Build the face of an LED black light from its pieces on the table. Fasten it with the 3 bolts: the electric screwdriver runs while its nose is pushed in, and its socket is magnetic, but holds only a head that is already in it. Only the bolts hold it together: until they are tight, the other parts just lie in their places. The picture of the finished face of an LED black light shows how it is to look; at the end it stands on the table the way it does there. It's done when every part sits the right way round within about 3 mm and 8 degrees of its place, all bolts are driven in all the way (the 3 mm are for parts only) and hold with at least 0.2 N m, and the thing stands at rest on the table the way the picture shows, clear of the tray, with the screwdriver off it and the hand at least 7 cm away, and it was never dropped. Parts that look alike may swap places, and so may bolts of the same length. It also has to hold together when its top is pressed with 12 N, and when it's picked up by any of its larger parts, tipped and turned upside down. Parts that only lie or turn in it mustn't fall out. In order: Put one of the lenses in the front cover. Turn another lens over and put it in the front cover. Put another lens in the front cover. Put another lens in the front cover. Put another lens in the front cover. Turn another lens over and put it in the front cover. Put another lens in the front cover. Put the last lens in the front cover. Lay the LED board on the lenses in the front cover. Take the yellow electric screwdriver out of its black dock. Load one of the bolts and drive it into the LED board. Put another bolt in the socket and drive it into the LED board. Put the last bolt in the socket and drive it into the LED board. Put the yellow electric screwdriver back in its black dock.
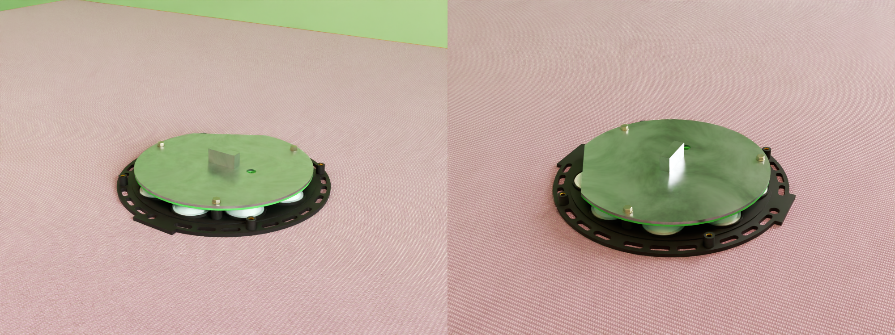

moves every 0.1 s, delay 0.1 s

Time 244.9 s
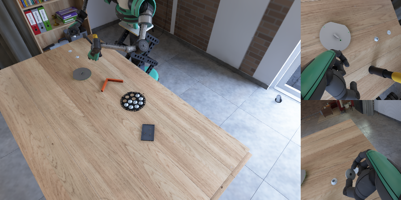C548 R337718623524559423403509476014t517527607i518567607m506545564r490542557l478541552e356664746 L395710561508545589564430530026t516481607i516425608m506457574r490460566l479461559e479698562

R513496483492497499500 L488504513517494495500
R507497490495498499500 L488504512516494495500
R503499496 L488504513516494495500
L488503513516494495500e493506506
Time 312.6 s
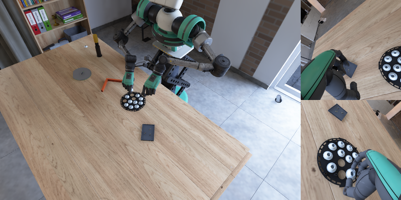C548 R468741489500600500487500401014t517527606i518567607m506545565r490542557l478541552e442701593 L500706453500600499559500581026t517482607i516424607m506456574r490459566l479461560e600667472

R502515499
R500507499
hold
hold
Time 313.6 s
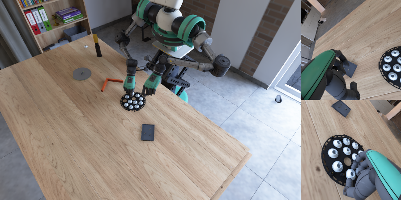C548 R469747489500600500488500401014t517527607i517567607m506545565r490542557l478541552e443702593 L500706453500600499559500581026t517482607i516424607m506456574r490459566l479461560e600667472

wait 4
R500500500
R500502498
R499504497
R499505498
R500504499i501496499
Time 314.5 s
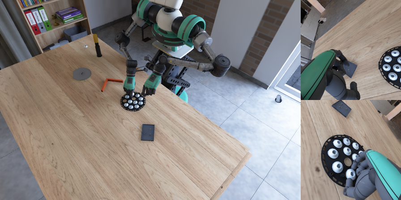C548 R469748488500600500488500401014t517527607i517567607m506545565r490542557l478541552e443702593 L500706453500600499559500581026t517482607i516424607m506456574r490459566l479461560e600667472

R501503500
hold
hold
R500500500
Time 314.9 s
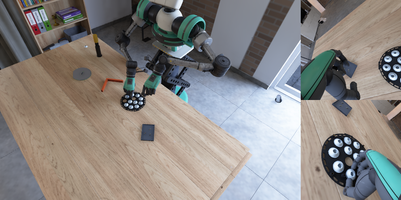C548 R469749488500600500488500401014t517527607i518567607m506545565r490542557l478541552e444703593 L500706453500600499559500581026t517482607i516424607m506456574r490459566l479461560e600667472

Rt500505498
hold
hold
hold
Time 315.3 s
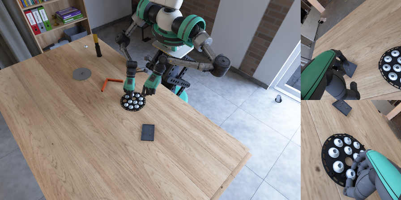C548 R469749488500600500488500401014t517527607i518567608m506545565r490542557l478541552e444703593 L500706453500600499559500581026t517482607i516424607m506456574r490459566l479461560e600667472

hold
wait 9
R499500501
hold
R500500500
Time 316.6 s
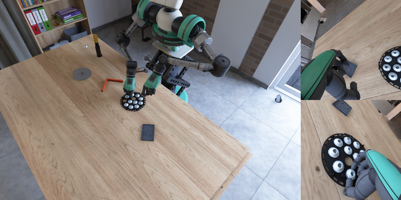C548 R469749488500600500488500401014t517527607i518567608m506545565r490542557l478541552e444703593 L500706453500600499559500581026t517482607i516424607m506456574r490459566l479461560e600667472

hold
hold
hold
hold
hold
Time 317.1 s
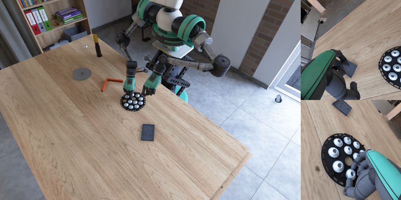C548 R469749488500600500488500401014t516527607i518567608m506545565r490542557l478541552e444703593 L500706453500600499559500581026t517482607i516424607m506456574r490459566l479461560e600667472

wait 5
Rt501504499i500497499
Rt500501500i500499500
Rt500499500i500501500
hold
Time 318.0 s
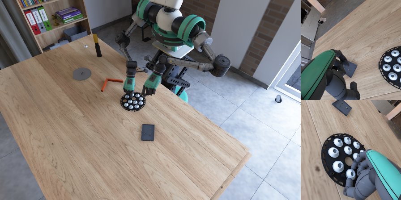C548 R469749488500600500488500401014t516527607i518567608m506545565r490542557l478541552e444703593 L500706453500600499559500581026t517482607i516424607m506456574r490459566l479461560e600667472

Rt500498500i500503500
Rt500497500i500503500
Ri500503500
hold
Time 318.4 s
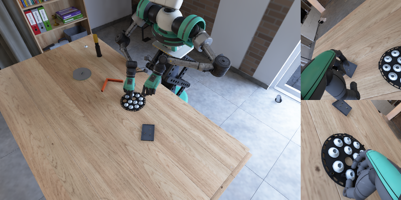C548 R469749488500600500488500401019t516523607i518570607m506545565r490542557l478541552e444703593 L500706453500600499559500581026t517482607i516424607m506456574r490459566l479461560e600667472

Rt499498500i499503500
R500497500t499498500i499504500
R500494500t499498500
R500491500t500496500i499504500m500499505r500500502l500500502
R500489500m500500506r500497504l500500503
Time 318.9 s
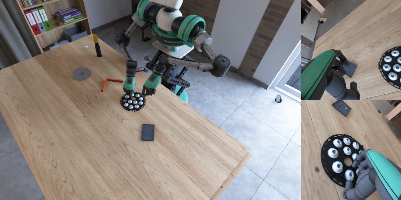C548 R469747488500600500488500401024t516521607i517574607m506544566r490542558l478541553e443702593 L500706453500600499559500581026t517482607i516424607m506456574r490459566l479461560e600667472

R500490500i500501500m500500506r500499506l501498505
R500492500m500500505
R500495500r500501503l500500502
Rr500500502l500500502
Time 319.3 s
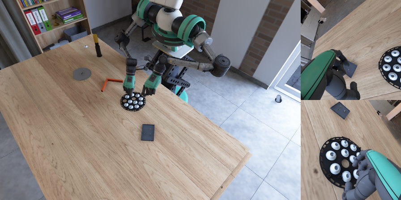C548 R469744488500600500488500401027t516518607i517576607m506544572r490541563l479539557e443701592 L500706453500600499559500581026t517482607i516424607m506456574r490459566l479461560e600667472

Rm500500501r500500502
hold
Rr500500501
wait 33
R500496500
R500487500
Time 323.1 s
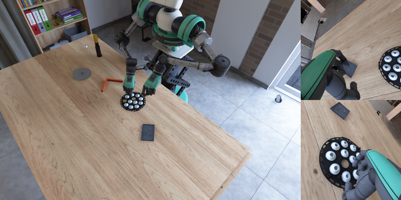C548 R469744488500600500488500401027t516518606i517575607m506544574r490541566l479539559e443701592 L500706453500600499559500581026t517482607i516424607m506456574r490459566l479461560e600667472

R500476501e493491497
R499465502
R497457503
R494452504
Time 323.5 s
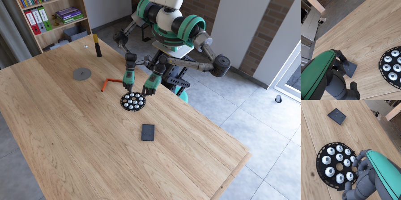C548 R469732488500600499488499401027t516518606i517575607m506544574r490541566l479539559e440698591 L500706453500600499559500581026t517482607i516424607m506456574r490459566l479461560e600667472

R490451506
R483452509
R476455513501502500500
R469460517501507500500e484481510
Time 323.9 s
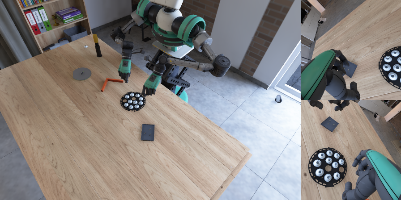C548 R463711491499600499488499401027t516518606i517575607m506544574r490541566l479539559e435691590 L500706453500600499559500581026t517482607i516424607m506456574r490459566l479461560e600667472

R465466519500512500500
R461473522500515500500
R459480524501516499500
R456486524501516500500
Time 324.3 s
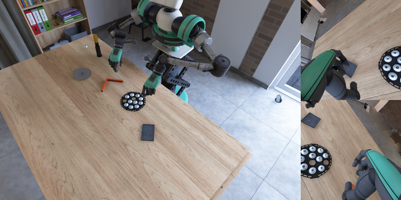C548 R447697500500600499470499405027t516518606i517575607m506544574r490541566l479539559e429685596 L500706453500600499559500581026t517482607i516424607m506456574r490459566l479461560e600667472

R454490525500516500500
R454494526500515500500
R454497527501514500500
R455499528501514500500e495493528
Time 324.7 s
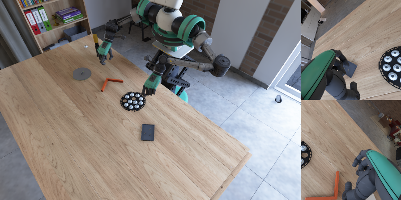C548 R424694512500600500446500416027t516518606i517575607m506544574r490541566l479539559e425682609 L500706453500600499559500581026t517482607i516424607m506456574r490459566l479461560e600667472

R455501529500514501500
R456501530500513501500
R458501532500513500500
R460500533500514500500
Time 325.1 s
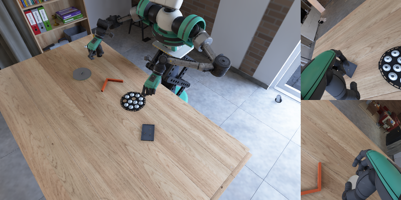C548 R407694523500600500432500426027t516518606i517575607m506544574r490541566l479539559e424680618 L500706453500600499559500581026t517482607i516424607m506456574r490459566l479461560e600667472

R462500534501515500500
R463500536501514500500
R465500538500514501500
R467500540500514501500e503488529
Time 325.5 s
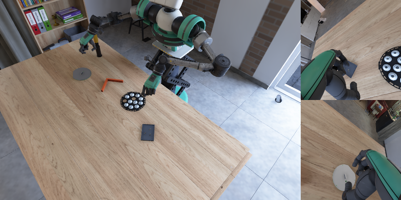C548 R390694538500600500418500443027t516518606i517575607m506544574r490541566l479539559e424677629 L500706453500600499559500581026t517482607i516424607m506456574r490459566l479461560e600667472

R469500542500515500500
R470499544500515500500
R472500545501514500500
R474500546501514500500
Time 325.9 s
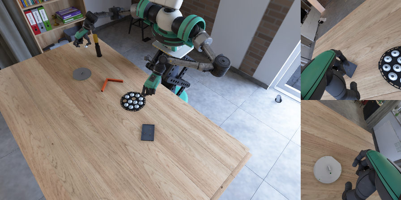C548 R375694559500600500407500464027t516518606i517575607m506544574r490541566l479539559e427671645 L500706453500600499559500581026t517482607i516424607m506456574r490459566l479461560e600667472

R476500547500514500500
R478499549500514500500
R480498550500514500500
R483498549501513500500
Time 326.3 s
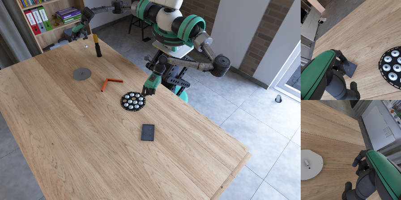C548 R366694577500600500402500482027t516518606i517575607m506544574r490541566l479539559e430665654 L500706453500600499559500581026t517482607i516424607m506456574r490459566l479461560e600667472

R485499549501513500500
R486500551500514500500
R486503552500514500500
R487507551500515500500
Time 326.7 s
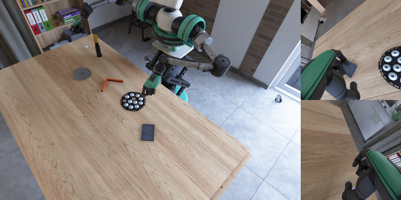C548 R359694599500600500400500503027t516518606i517575607m506544574r490541566l479539559e436651665 L500706453500600499559500581026t517482607i516424607m506456574r490459566l479461560e600667472

R487512548500516500500e511482508
R487518546500517500500
R488523540501515500500
R490524531501511500500
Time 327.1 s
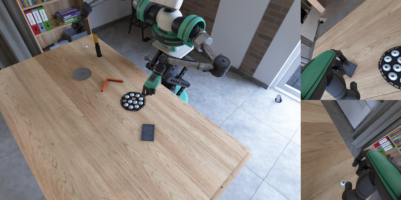C548 R352702621500600500404500529027t516518606i517575607m506544574r490541566l479539559e442641669 L500706454500600499559500581026t517482607i516424607m506456574r490459566l479461560e600667472

R493523523501507500500
R495522518501504501500
R496522515
R497523513500500500500
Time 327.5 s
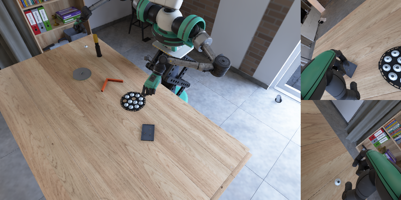C548 R349712630500600500406500535027t516518606i517575607m506544574r490541566l479539559e441642668 L500706453500600499559500581026t517482607i516424607m506456574r490459566l479461560e600667472

R497523511
R497524508
R498526506
R498526505
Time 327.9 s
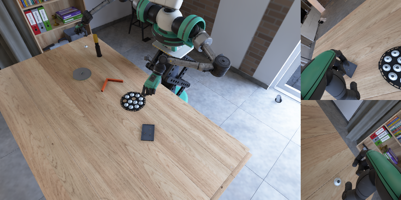C548 R348723634500600500406500535027t516518606i517575607m506544574r490541566l479539559e440645668 L500706453500600499559500581026t517482607i516424607m506456574r490459566l479461560e600667472

R499526504
R499526503
R500527502
R500527501
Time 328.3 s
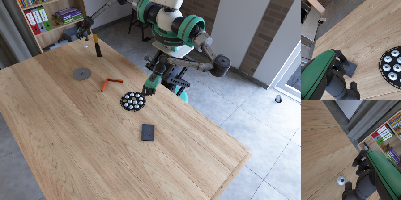C548 R348735635500600500406500535027t516518606i517575607m506544574r490541566l479539559e438651666 L500706453500600499559500581026t517482607i516424607m506456574r490459566l479461560e600667472

R500525500
R500521500
R500514501
R500507501
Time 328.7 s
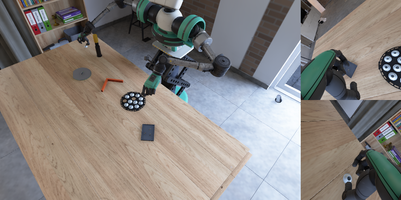C548 R348743635500600500406500535027t516518606i517575607m506544574r490541566l479539559e437655665 L500706453500600499559500581026t517482607i516424607m506456574r490459566l479461560e600667472

hold
hold
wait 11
R501503501
R503508504
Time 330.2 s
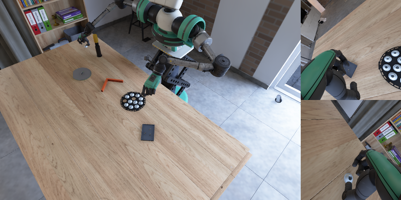C548 R347745635500600500406500535027t516518606i517575607m506544574r490541566l479539559e436656665 L500706453500600499559500581026t517482607i516424607m506456574r490459566l479461560e600667472

R504510506
R503509505
R501508503
R501508501
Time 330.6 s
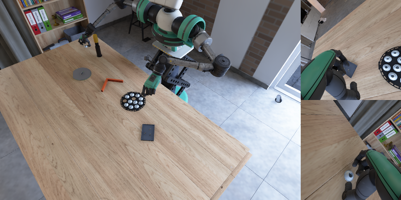C548 R349748637500600500406500535027t516518606i517575607m506544574r490541566l479539559e437657665 L500706454500600499559500581026t517482607i516424607m506456574r490459566l479461560e600667472

R500506500
hold
hold
hold
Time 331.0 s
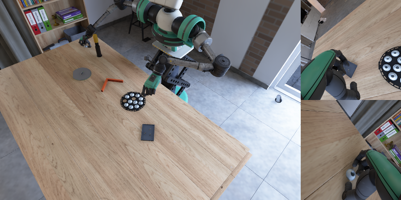C548 R349751637500600500406500535026t516518606i516575608m506544574r490541566l479539559e436658664 L500706453500600499559500581026t517482607i516424607m506456574r490459566l479461560e600667472

Ri499501501
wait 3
Rt500501500i500499500
Rt500503499i500497499m500500499r500500499
Rt501504499i501496499m500500497r500500497l500500497
Rt501504499l501500497
Ri500497500m500500497r500500497
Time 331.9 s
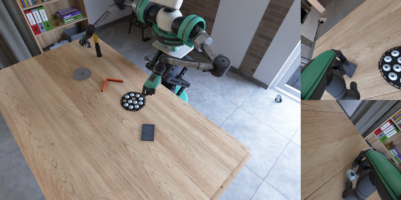C548 R349751638500600500406500535021t516522606i517572607m506544571r490540563l479539557e436658664 L500706454500600499559500581026t517482607i516424607m506456574r490459566l479461560e600667472

Rt500502500i500498500m500500497r500500497l501501498
R501500500t500502500i500498500m500500497l500500498
Rt500503500i500498500m500500497r500500497l500500498
R500500500i500497500m500500497l500500498
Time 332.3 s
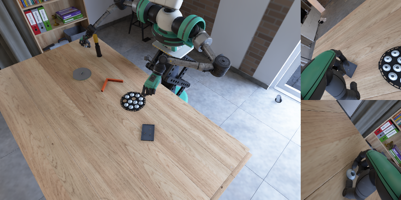C548 R349751637500600500406500535018t517524605i517569607m506544568r490540561l479540555e436658664 L500706453500600499559500581026t517482607i516424607m506456574r490459566l479461560e600667472

R500501500t500503500m500500497r500501498l500501498
Ri500498500
Rt500503500i500498500
Rt501503500i501497500r499501499
Rt501503499
Ri501496499m500501499
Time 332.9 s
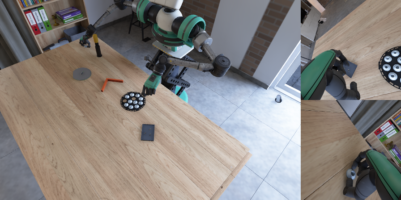C548 R349751637500600500406500535014t517527606i517568607m506544565r490541558l479541553e436658664 L500706453500600499559500581026t517482607i516424607m506456574r490459566l479461560e600667472

R500501500i500496499
Rt500503499
hold
hold
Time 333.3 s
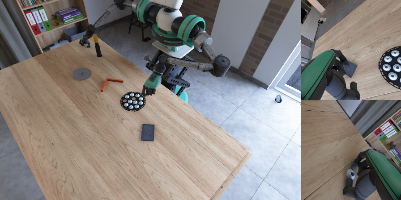C548 R349751638500600500406500535015t517527606i517567607m506545564r490542558l479541553e436658664 L500706453500600499559500581026t517482607i516424607m506456574r490459566l479461560e600667472

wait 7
R500496500
R500487500
R500474500t500504499
R501464499
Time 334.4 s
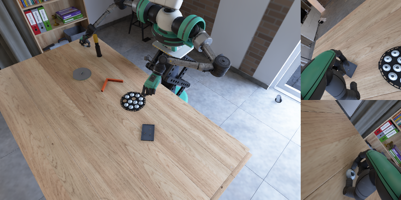C548 R349747638500600500406500535015t517527606i517567607m506545564r490542558l479541553e437655665 L500706454500600499559500581026t517482607i516424607m506456574r490459566l479461560e600667472

R501458496
R502456492e506472503
R503457487
R503459482
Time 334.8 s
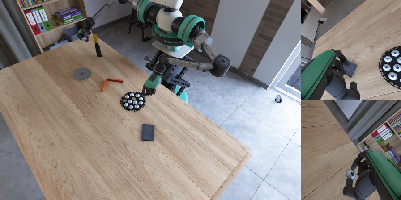C548 R349731636499600500406499535015t517527606i517567607m506545564r490542558l479541553e439646667 L500706454500600499559500581026t517482607i516424607m506456574r490459566l479461560e600668472

R503459477499499500500
R505464474499498500500
R506470470500496500500
R506475465500494500500
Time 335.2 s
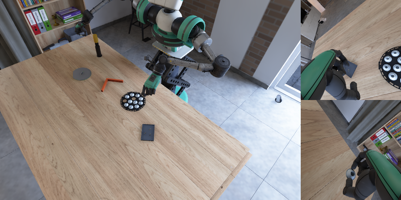C548 R351715626499600500406500534014t517527607i517567607m506545564r490542558l479541553e441640667 L500706453500600499559500581026t517482607i516424607m506456574r490459566l479461560e600668472

R507480461500493499500
R507485459500493499500
R508489458500493500500
R508492456500493500500
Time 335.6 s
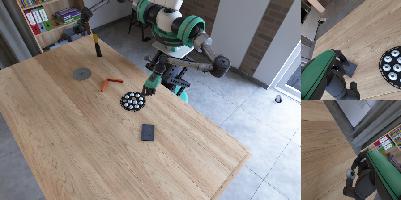C548 R354705610500600500403500525014t517527606i517567607m506545564r490542558l479541553e438647666 L500706453500600499559500581026t517482607i516424607m506456574r490459566l479461560e600668472

R508495456500493500500e486543480
R508498456500494500500
R509499456500494500500
R510503456500494500500
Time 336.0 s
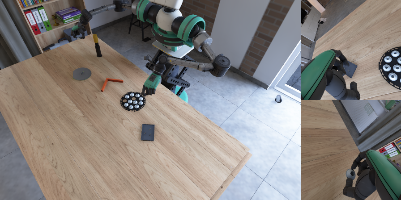C548 R359703589500600500401500514014t517527606i517567607m506545564r490542558l479541553e431668654 L500706454500600499559500581026t517482607i516424607m506456574r490459566l479461560e600667472

R510500456500494500500
R512500456500494500500
R514500457499494500500
R515501458499494500500
